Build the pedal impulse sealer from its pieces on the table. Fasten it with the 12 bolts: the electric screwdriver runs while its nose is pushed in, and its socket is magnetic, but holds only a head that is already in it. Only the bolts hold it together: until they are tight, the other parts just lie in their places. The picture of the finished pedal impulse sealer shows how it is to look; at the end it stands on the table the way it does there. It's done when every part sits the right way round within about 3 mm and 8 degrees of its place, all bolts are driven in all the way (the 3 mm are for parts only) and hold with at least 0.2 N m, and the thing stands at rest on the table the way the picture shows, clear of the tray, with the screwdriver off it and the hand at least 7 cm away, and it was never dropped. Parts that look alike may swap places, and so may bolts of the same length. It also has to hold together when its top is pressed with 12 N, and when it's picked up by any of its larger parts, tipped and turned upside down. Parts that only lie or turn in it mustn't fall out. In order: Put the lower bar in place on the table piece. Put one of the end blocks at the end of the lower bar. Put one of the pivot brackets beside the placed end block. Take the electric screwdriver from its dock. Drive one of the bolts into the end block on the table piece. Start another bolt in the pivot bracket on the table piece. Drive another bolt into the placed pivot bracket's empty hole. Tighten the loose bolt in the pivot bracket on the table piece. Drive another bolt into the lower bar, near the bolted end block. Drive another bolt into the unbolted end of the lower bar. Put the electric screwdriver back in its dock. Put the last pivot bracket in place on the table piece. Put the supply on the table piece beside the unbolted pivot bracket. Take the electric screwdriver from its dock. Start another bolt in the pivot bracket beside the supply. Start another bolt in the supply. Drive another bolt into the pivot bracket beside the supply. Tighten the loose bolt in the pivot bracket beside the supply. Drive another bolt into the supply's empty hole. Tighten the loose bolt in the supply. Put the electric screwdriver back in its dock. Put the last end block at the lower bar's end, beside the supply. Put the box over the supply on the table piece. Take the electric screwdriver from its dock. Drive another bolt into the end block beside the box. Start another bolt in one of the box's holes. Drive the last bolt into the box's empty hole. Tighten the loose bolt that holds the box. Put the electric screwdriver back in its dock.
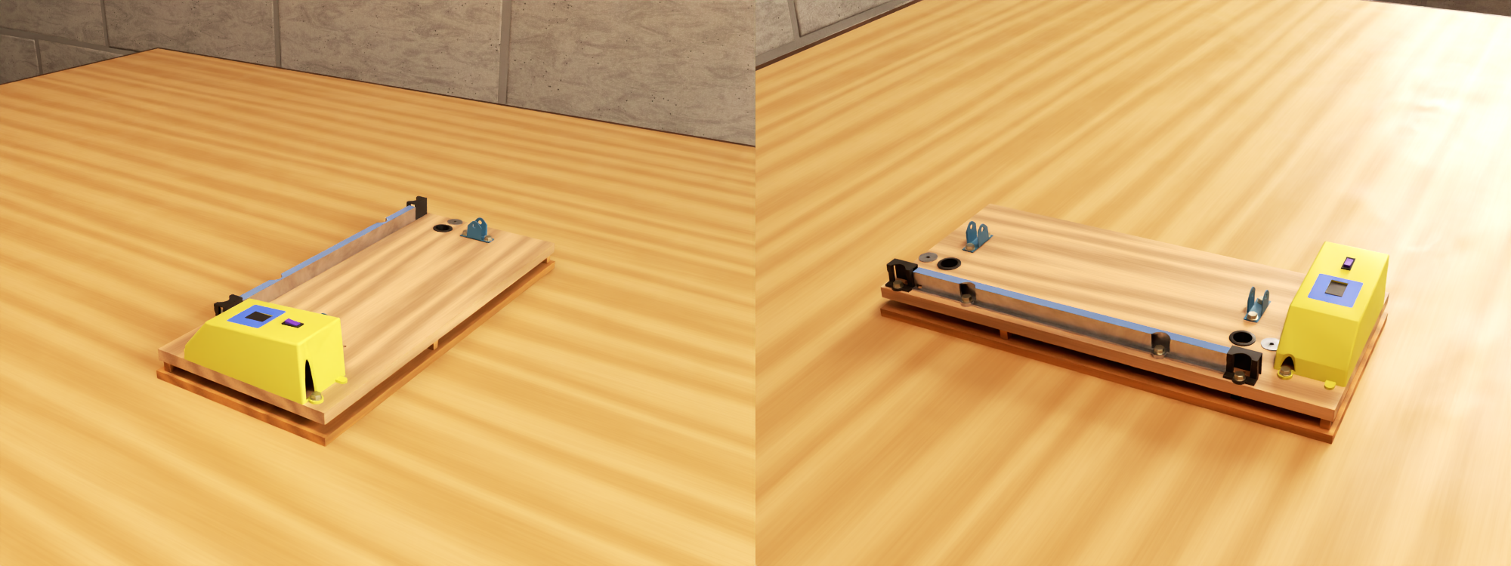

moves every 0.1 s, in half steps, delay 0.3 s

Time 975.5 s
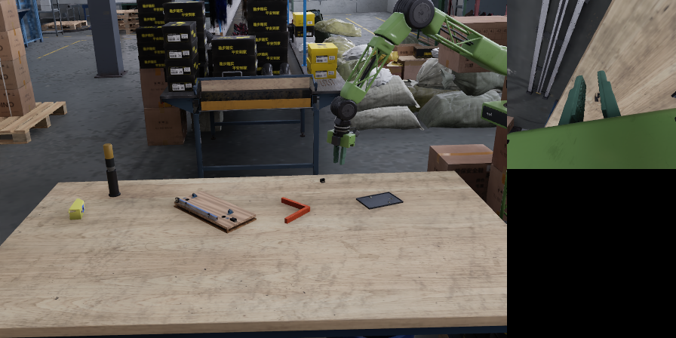C521 R591701762495600499576503436022e660545782

R543500529503480495500
R536500522503486495500
R525500517502492497500
R513500509
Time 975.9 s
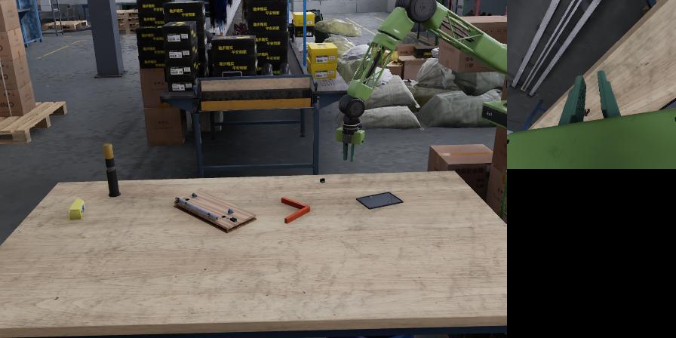C521 R601701769499600501586501450022e663540785

hold
hold
hold
hold
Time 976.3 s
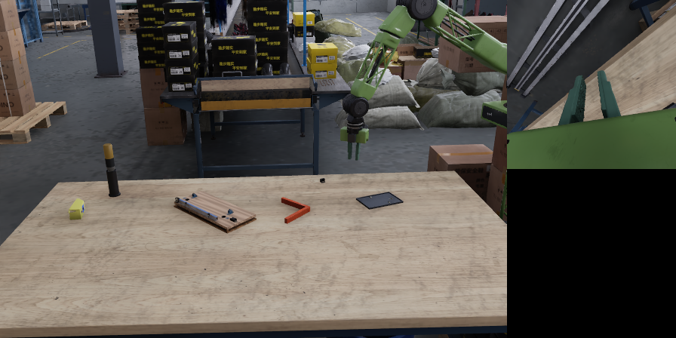C521 R604701771500600501588501452022e663539786

hold
B503500503
B507499507
B511497510
B515496513
B519495517
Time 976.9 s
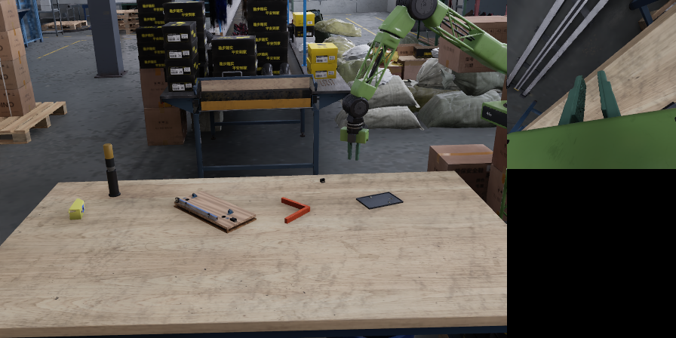C521 R603701767500600501588501453022e662539784

B522494521
B526493524
B530492527
B533490530
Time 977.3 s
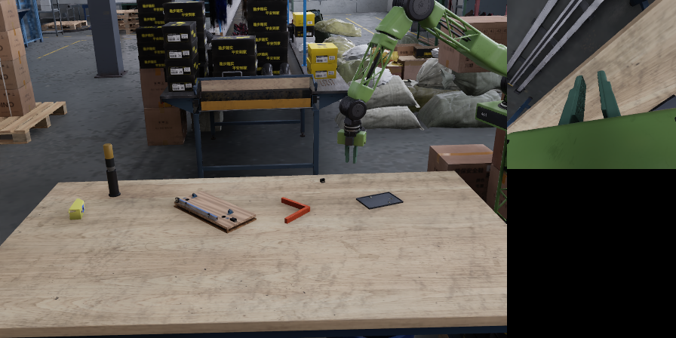C521 R598701758500600501590501457022e656539776

B536487533
B540485536
B543483538
B546480541
